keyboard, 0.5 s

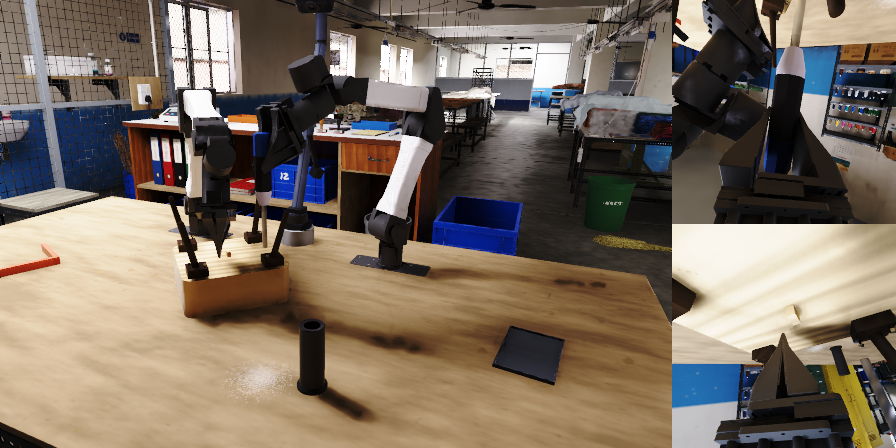R -243 360 926, 7 88 -46, 99 0 16, 0. L -141 170 901, -71 43 -55, 60 -4 -80, 34. Camera 1220, 0 30 95, 100 -2 0

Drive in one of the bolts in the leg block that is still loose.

R> f1 L> d3 f4 s3 x10
